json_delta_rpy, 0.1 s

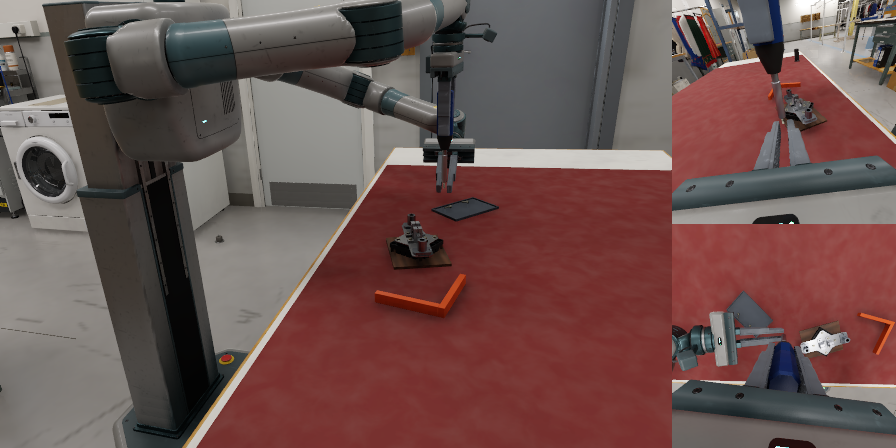R 587 200 244, 0 0 -100, -12 -99 0, 34. L 585 215 102, 0 -93 -38, -100 0 0, 13. Base. Camera 672 -957 488, -28 88 -38, 96 27 -6

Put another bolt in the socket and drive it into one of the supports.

{"right": {"position": {"x": -0.2, "y": -3.3, "z": 3.1}, "rotation": {"roll": 0.0, "pitch": 0.0, "yaw": -1.5}, "grip": 0.19}, "left": {"position": {"x": 0.9, "y": 7.0, "z": -2.0}, "rotation": {"roll": 0.8, "pitch": 0.7, "yaw": 0.0}}}
